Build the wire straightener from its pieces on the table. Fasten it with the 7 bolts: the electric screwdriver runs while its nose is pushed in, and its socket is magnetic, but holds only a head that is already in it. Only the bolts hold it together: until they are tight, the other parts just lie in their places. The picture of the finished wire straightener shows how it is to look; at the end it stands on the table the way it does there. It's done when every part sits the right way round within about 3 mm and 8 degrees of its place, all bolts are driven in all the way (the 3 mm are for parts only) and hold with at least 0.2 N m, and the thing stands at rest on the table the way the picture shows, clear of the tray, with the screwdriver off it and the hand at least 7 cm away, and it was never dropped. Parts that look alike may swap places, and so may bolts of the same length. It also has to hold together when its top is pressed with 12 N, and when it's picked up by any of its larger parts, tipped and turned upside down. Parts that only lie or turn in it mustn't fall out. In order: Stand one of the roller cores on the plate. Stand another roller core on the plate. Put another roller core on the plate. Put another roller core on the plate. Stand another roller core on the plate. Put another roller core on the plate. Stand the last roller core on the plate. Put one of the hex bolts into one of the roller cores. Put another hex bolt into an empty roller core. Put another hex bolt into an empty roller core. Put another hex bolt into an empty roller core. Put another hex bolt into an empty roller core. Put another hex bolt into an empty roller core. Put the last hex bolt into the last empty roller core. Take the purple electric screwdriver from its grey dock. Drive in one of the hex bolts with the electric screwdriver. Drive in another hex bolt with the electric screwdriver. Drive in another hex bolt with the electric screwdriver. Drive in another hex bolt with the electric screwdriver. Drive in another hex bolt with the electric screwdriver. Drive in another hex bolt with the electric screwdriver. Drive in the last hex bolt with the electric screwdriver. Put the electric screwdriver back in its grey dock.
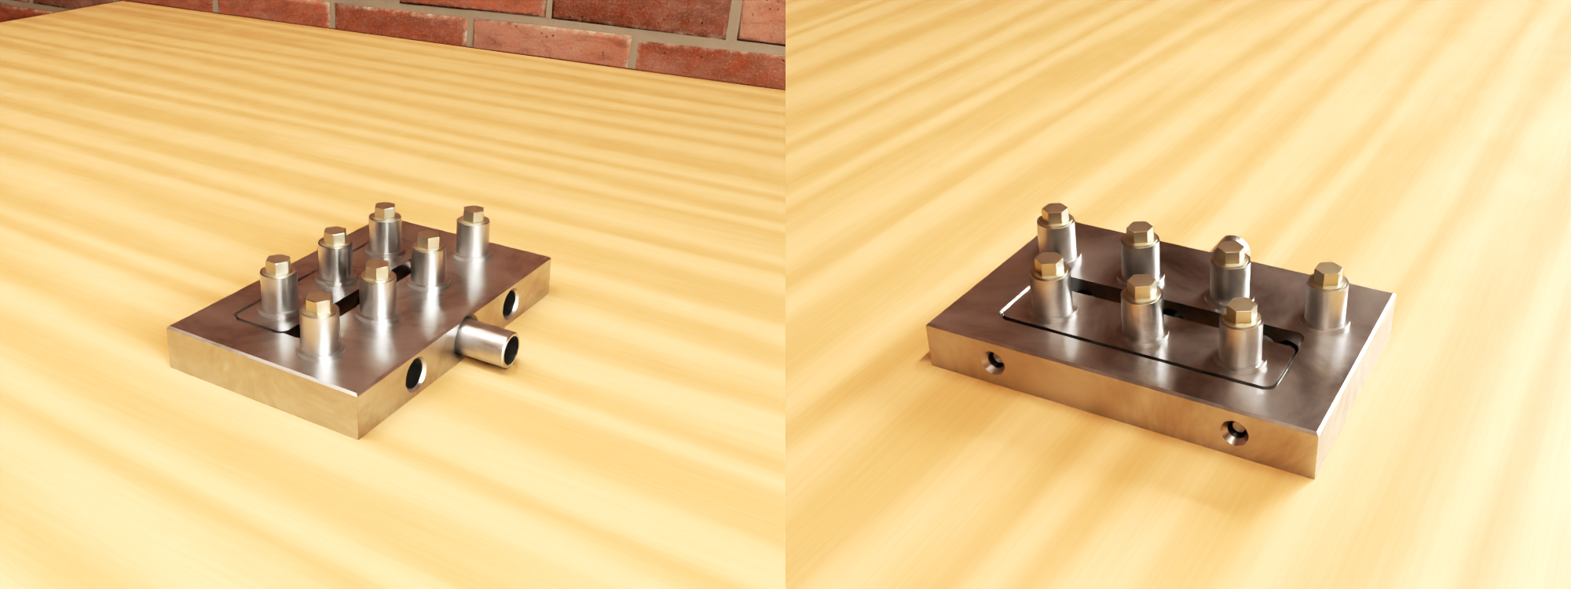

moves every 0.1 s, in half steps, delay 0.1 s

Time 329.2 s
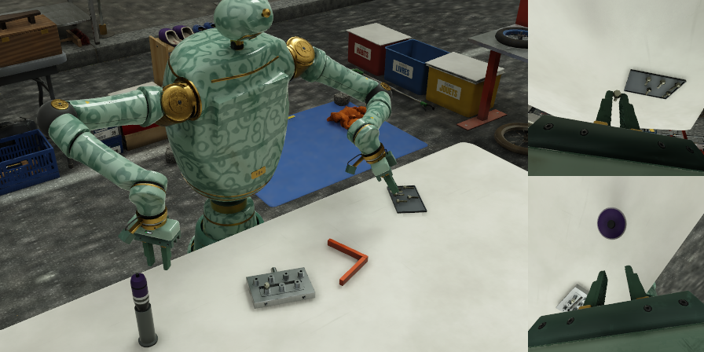C532 R438735527500600498406500535032e381656565 L596752630550586492515501599014e594708702

L442486445523570502500
L445488447521572501500
L445492450520574500500
L448494453518576495500
L450496454517576494500
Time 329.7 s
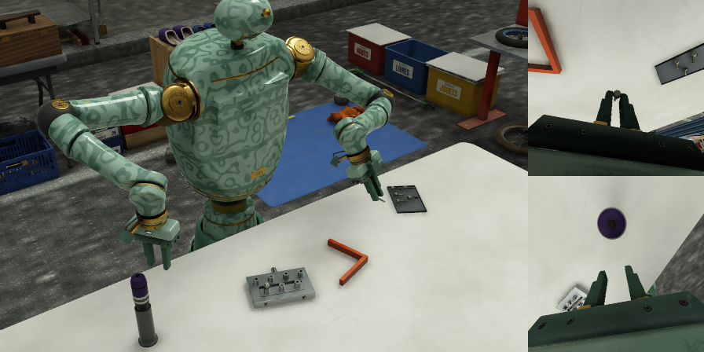C532 R438735527500600498406500535032e381656565 L581749616540589478575482564014e593708690

L450494454515578493500
L451494459515578490500
L453496460512578487500
L454500458511578486500
L455500457510578484500
